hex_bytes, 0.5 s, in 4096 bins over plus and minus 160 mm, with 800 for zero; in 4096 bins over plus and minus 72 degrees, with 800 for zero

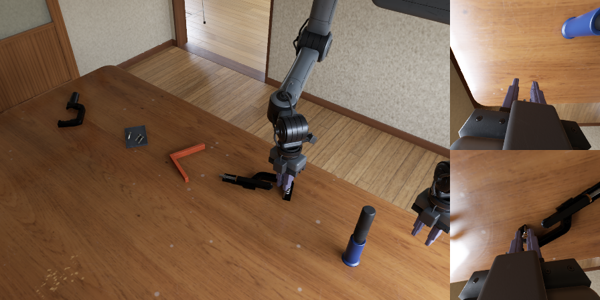R 172 826 783, 0 100 0, -73 0 68, 13. L 497 797 576, 0 100 0, -59 1 81, 27. Base. Camera 1664, 0 66 75, 100 0 0

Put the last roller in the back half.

8037EC886800800800FFF800800800800800800B76800800800
